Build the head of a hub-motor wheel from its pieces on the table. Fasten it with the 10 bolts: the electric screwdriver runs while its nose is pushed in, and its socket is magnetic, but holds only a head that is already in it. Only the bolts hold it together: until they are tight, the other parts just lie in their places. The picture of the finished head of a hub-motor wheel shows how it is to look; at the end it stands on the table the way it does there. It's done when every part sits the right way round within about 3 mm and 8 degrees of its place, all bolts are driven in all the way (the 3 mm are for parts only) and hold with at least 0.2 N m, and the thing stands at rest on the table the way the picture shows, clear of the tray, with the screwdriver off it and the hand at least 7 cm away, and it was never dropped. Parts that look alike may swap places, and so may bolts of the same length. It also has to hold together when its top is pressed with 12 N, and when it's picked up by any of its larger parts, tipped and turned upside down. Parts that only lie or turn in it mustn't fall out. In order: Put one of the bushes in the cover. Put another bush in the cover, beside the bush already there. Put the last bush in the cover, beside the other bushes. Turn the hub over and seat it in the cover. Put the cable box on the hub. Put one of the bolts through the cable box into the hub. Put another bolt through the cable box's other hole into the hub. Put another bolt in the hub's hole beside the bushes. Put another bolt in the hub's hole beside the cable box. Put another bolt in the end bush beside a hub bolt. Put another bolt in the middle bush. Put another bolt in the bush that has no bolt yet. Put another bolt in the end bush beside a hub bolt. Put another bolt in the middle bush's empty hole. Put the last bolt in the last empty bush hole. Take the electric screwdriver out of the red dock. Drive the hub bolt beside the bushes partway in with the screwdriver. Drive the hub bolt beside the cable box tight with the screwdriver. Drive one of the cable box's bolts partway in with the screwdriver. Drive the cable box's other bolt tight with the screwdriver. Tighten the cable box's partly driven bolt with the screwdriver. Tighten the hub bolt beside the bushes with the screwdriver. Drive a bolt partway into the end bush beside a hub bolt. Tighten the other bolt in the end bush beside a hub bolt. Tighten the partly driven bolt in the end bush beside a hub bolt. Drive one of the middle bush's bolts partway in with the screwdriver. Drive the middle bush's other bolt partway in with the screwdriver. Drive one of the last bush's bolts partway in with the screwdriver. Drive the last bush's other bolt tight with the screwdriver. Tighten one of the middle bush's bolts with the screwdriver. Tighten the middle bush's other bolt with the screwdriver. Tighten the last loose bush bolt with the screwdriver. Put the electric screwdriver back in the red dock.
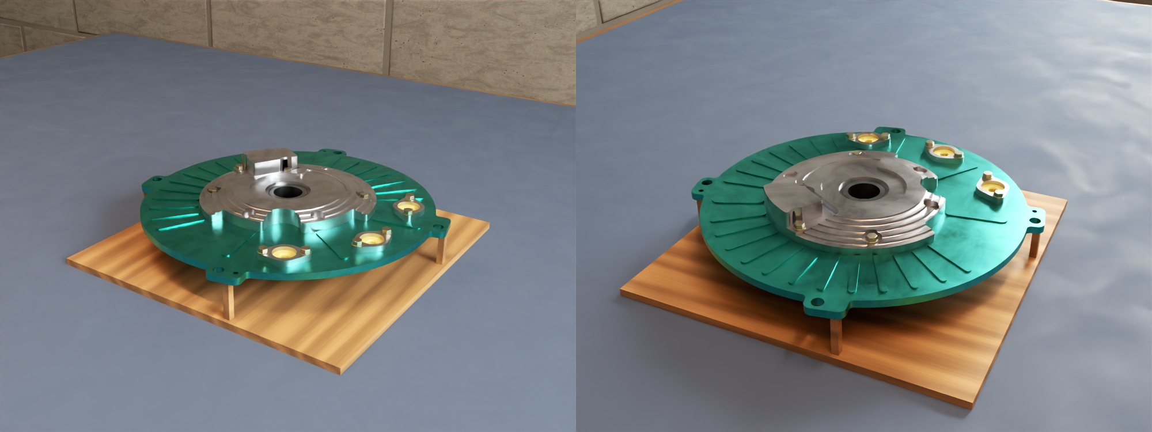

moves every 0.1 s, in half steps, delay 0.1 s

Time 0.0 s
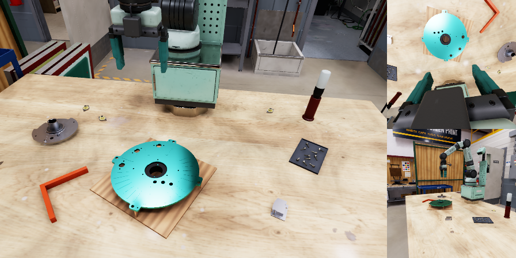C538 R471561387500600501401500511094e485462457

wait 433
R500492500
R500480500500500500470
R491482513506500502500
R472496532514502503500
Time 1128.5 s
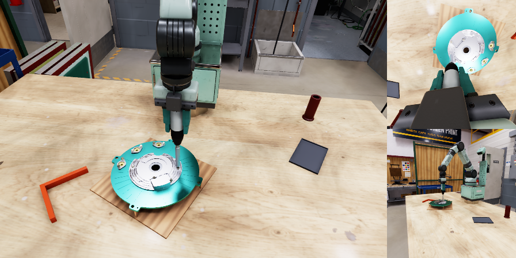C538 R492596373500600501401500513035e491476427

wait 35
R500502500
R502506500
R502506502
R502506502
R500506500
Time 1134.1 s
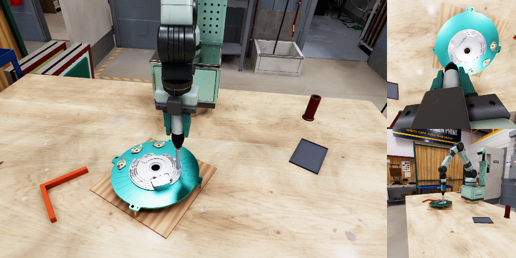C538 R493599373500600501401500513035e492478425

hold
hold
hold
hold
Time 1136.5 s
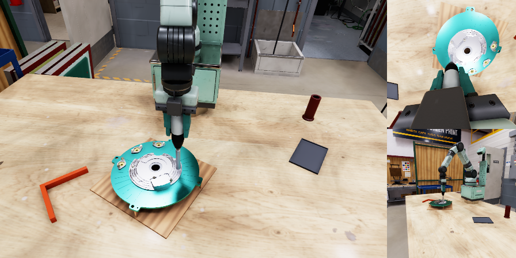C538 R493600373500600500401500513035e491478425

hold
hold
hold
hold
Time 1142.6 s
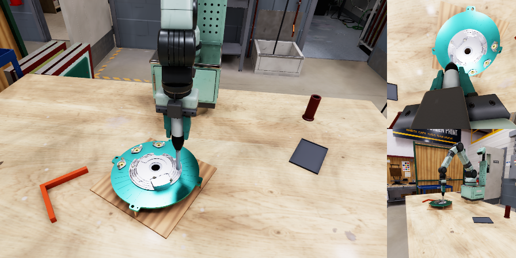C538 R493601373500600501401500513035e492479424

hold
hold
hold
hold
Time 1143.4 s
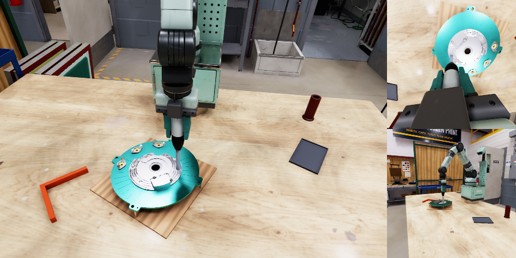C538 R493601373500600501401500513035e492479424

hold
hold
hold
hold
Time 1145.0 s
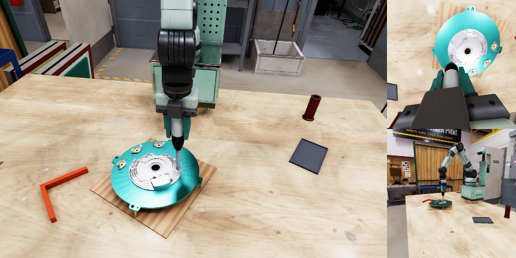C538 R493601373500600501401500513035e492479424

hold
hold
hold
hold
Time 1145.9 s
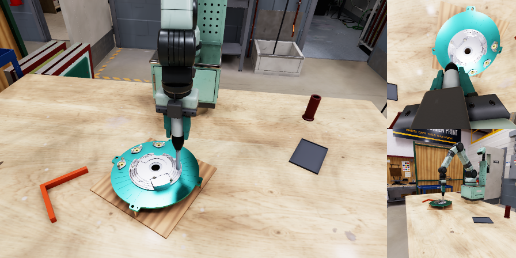C538 R493601373500600501401500513035e492479424

hold
hold
hold
hold
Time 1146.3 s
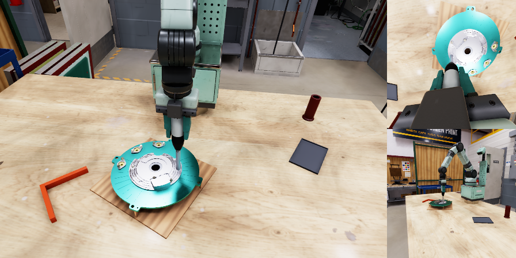C538 R493601373500600501401500513035e492479424

hold
hold
hold
hold
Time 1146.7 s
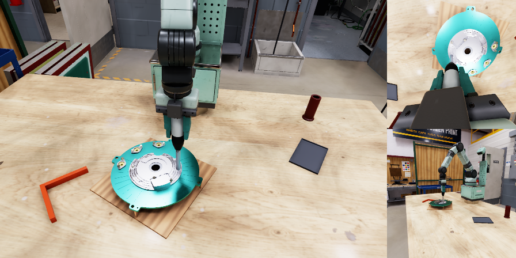C538 R493601373500600501401500513035e492479424

hold
hold
hold
hold
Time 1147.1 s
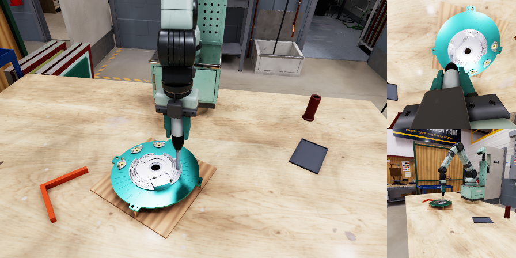C538 R493601373500600501401500513035e492479424

hold
hold
hold
hold
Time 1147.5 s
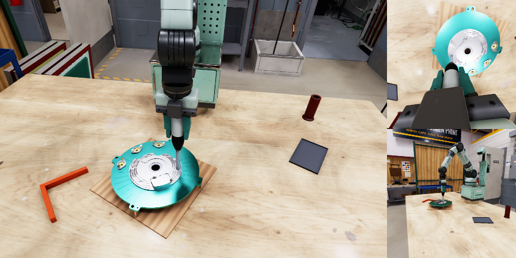C538 R493601373500600501401500513035e492479424

hold
hold
hold
hold
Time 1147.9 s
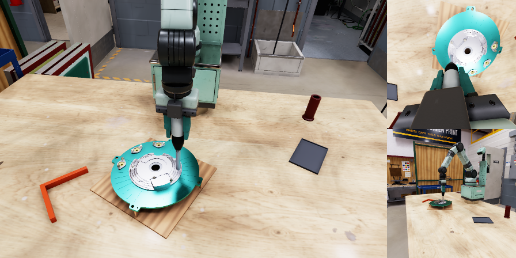C538 R493601373500600501401500513035e492479424

hold
hold
hold
hold
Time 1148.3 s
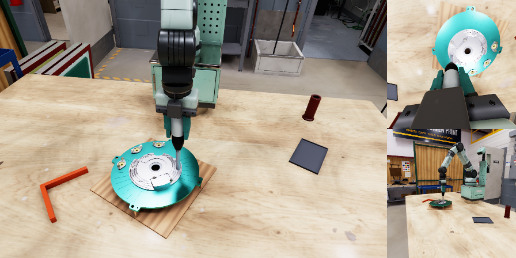C538 R493601373500600501401500513035e492479424

hold
hold
hold
R500506502
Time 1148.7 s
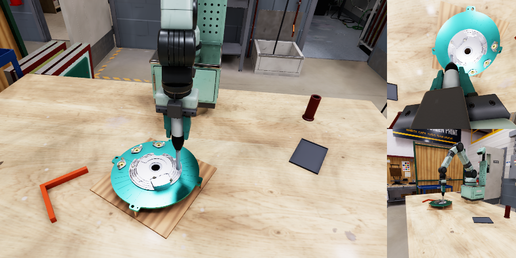C538 R493601373500600501401500513035e492479424

R498498502
R498486500
R498470500
R490460493
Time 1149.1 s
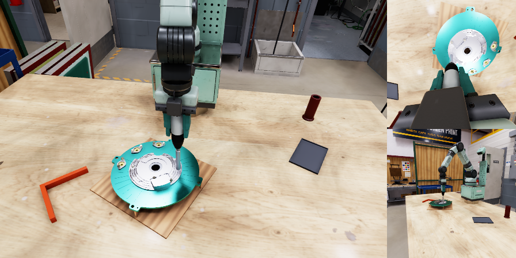C538 R493599373501600501401500513035e491478425

R471462480
R456476471
R452486469
R454494471
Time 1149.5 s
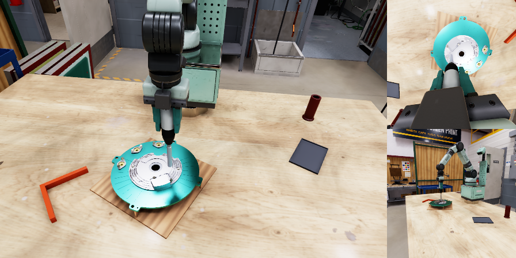C538 R486593369500600501401500513035e489476427

R458498472
R467502476
R475508483
R483510489
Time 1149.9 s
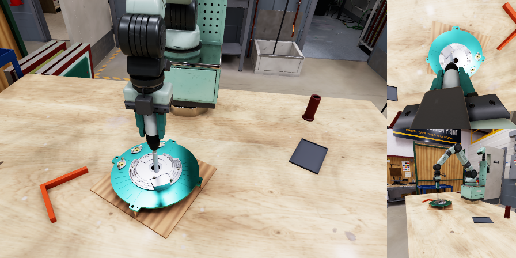C538 R478593364500600501401500513035e484479424

R494510494
R500506500
R502502500
hold
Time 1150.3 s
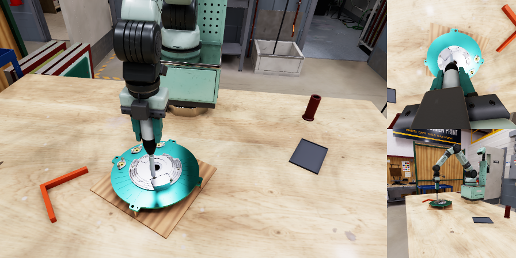C538 R476595363500600501401500513035e483481422

R500498500
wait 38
R500500502
hold
R500502500
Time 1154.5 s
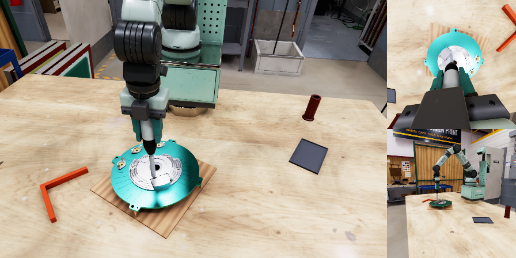C538 R476596363500600501401500513035e483481422

hold
R500500500
R500500500
R500502500
R500502500
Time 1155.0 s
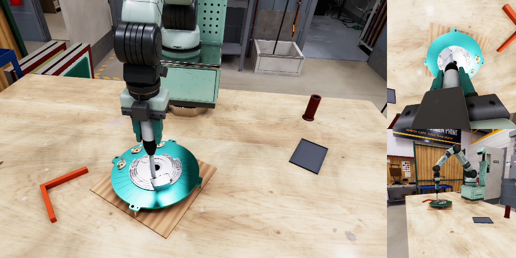C538 R476596363500600501401500513035e483481421

R500502500
hold
R502500498
R502502498
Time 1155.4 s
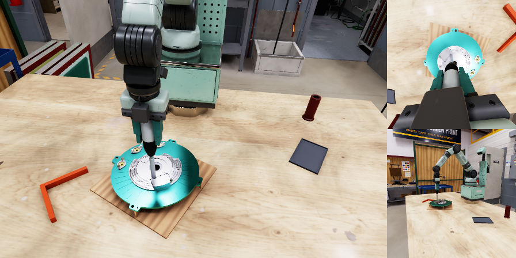C538 R476597363500600501401500513035e483481421

R502502498
hold
R500502498
R500502498500500500500
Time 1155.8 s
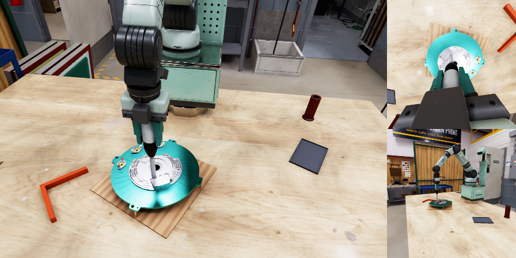C538 R476597362500600501401500513035e483482421

hold
R500500500
hold
hold
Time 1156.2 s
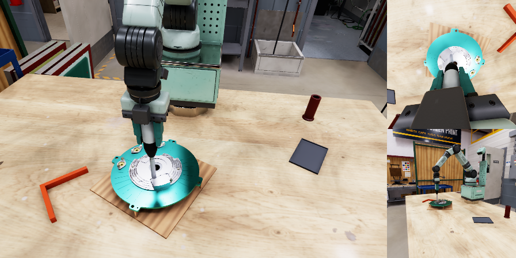C538 R476597362500600501401500513035e484482420

hold
hold
hold
hold
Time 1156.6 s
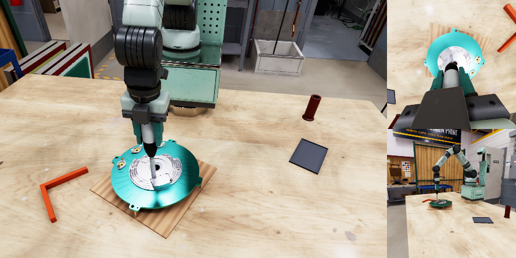C538 R476597362500600501401500513035e483482420

hold
hold
hold
hold
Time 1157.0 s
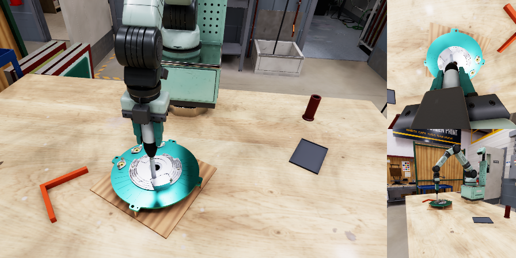C538 R476597362500600501401500513035e483482420

hold
hold
hold
R500502502
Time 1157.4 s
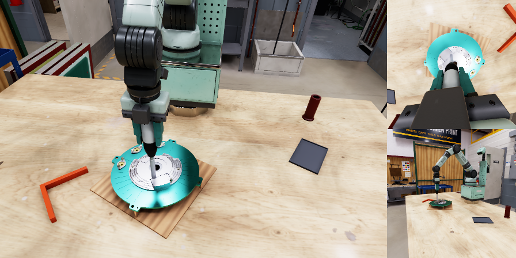C538 R476597362500600501401500513035e483482420

R500504502
hold
R500504500
R502506500
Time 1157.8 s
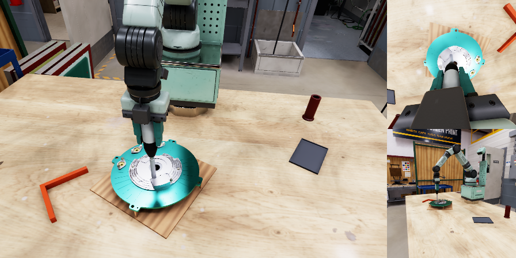C538 R476597362500600501401500513035e483482420

R502506502
hold
R500504502
R498504502
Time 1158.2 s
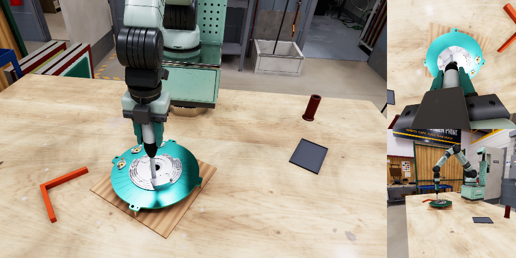C538 R477598363500600501401500513035e484482420

R498506500
hold
R500506498
hold
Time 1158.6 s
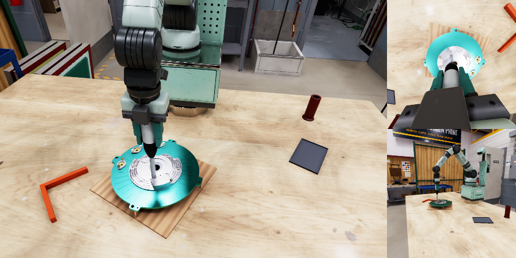C538 R476598362500600501401500513035e483482420

R502504498
hold
R504506500
hold
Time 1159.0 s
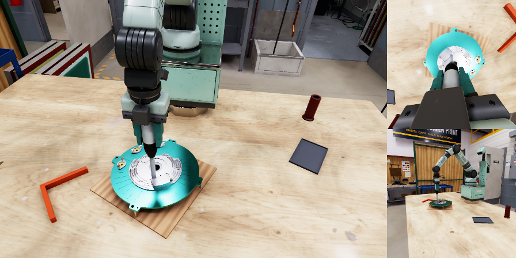C538 R476598362500600502401500513035e484482420

hold
R500504500
hold
hold
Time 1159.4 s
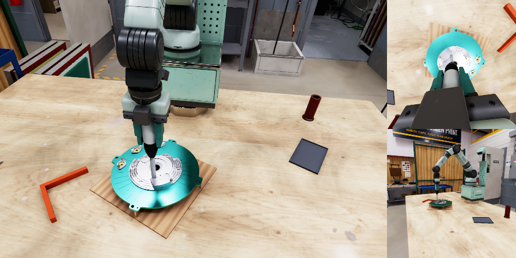C538 R477598362500600502401499513035e484482420

hold
hold
hold
hold
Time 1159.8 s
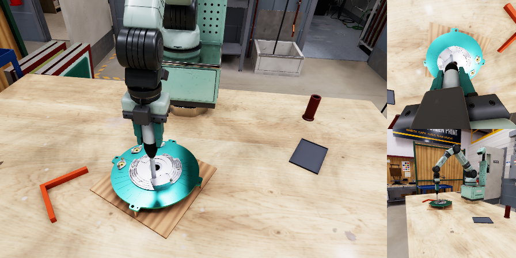C538 R477598362500600502401500513035e484482420

hold
hold
hold
hold
